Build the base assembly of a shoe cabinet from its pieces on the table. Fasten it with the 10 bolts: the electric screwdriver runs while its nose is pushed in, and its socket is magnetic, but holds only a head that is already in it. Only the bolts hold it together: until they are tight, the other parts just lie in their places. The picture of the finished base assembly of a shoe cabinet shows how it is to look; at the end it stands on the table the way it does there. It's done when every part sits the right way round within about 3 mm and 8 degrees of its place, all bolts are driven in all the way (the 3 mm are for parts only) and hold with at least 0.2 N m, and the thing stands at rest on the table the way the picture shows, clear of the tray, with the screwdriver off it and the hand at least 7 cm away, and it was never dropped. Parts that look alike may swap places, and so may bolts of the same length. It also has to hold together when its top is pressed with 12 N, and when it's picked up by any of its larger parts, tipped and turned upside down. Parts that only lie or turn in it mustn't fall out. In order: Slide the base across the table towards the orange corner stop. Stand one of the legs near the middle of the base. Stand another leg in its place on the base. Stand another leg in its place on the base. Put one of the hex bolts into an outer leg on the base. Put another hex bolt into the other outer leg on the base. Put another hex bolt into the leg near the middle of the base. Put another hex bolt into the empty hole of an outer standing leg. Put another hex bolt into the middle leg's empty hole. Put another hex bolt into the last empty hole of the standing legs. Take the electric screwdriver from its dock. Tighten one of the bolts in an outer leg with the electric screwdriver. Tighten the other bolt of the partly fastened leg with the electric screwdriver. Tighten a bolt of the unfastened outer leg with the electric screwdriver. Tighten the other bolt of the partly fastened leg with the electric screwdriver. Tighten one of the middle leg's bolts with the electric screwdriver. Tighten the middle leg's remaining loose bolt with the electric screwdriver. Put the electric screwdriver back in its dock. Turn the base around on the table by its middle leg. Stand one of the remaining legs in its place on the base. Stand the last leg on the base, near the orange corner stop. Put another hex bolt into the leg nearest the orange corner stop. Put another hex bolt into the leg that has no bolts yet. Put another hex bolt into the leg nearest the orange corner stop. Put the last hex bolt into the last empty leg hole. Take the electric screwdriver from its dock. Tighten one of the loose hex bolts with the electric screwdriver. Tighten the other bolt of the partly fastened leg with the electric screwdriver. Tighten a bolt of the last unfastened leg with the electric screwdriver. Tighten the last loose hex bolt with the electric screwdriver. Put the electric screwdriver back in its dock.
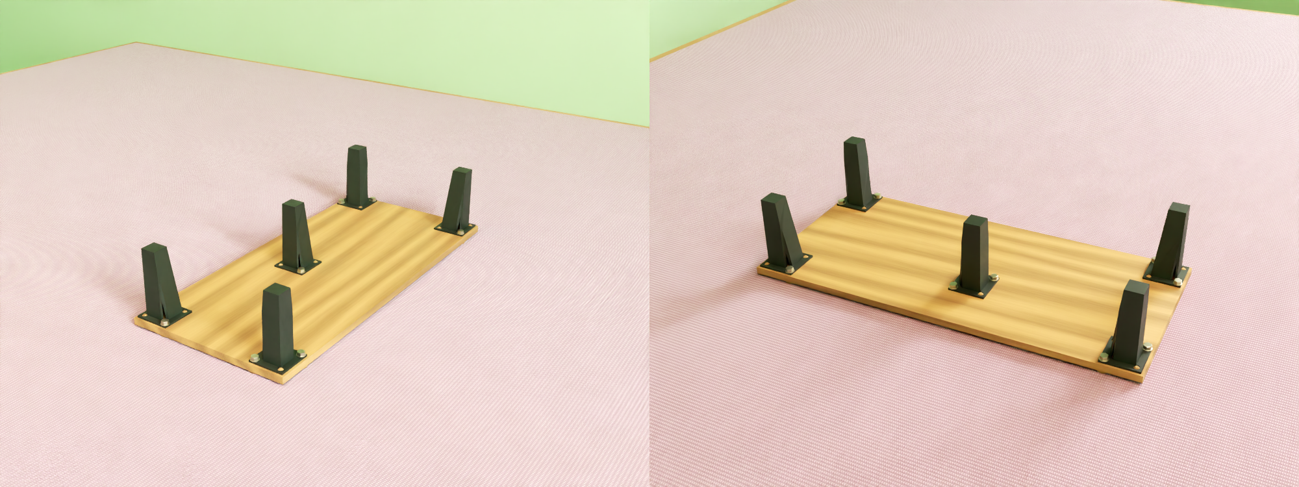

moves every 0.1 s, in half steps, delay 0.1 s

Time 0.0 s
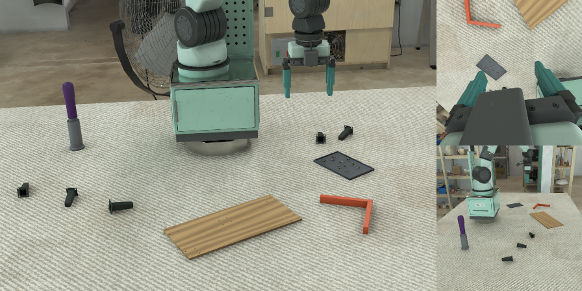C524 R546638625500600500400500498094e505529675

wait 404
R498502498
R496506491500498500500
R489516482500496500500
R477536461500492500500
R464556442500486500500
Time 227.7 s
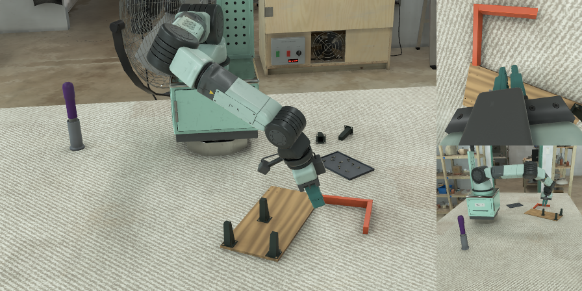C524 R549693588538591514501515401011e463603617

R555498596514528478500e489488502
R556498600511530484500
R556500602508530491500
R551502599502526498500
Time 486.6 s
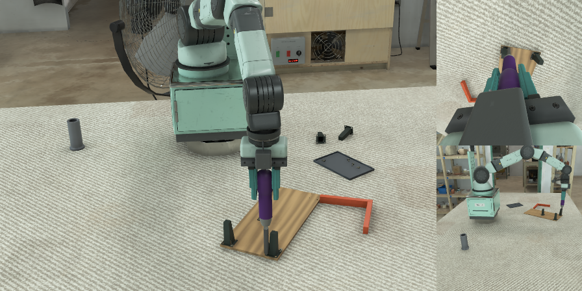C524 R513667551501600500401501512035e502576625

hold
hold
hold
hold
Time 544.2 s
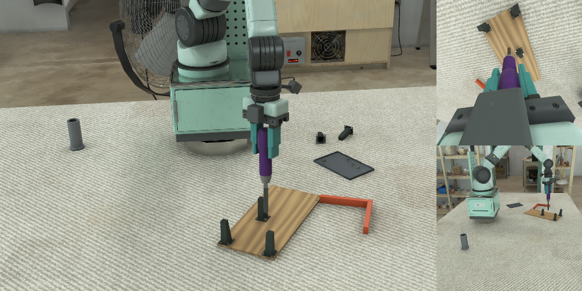C524 R516656581499600495428502569035e511548648

R497534518504506499500
R497532514
R497518507
hold
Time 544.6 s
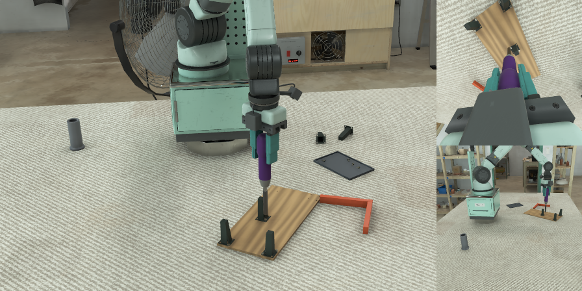C524 R515661584500600500432500573035e511550646

hold
R500498500
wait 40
R501502504
R501506506
R500508508
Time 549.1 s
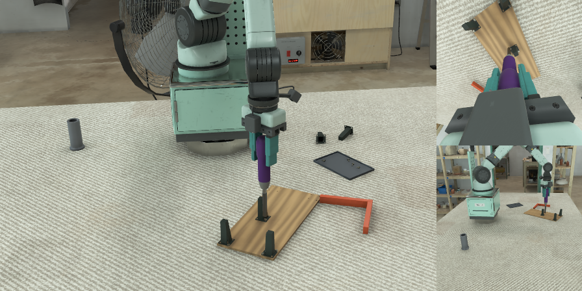C524 R515662585500600500432500573035e511550646

R501508504
R502506502
R500506502
R500504500
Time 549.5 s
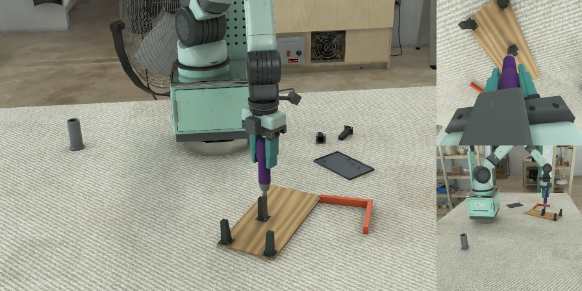C524 R515664586500600500432500573035e511550646

R500504500
R500502500
R500502500
R500498500
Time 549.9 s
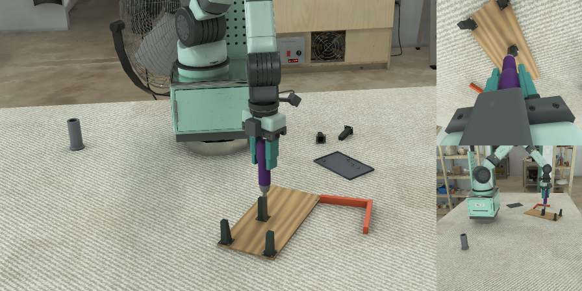C524 R515665586500600500432500573035e511551646

hold
hold
hold
hold
